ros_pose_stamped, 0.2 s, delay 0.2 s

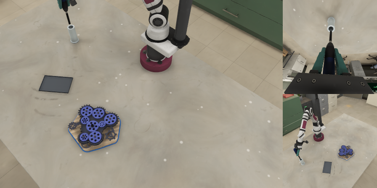R 201 -443 234, -11 -45 -88, 97 -25 1, 30. Camera 731 574 1024, -42 -39 -82, -68 73 0
pose: {position: {x: 0.2007, y: -0.4425, z: 0.2336}, orientation: {x: 0.769, y: 0.592, z: -0.188, w: 0.150}}
gripper: {position: 0.0296}

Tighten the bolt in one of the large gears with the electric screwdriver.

pose: {position: {x: 0.2129, y: -0.4256, z: 0.2390}, orientation: {x: 0.739, y: 0.634, z: -0.178, w: 0.140}}
gripper: {position: 0.0196}
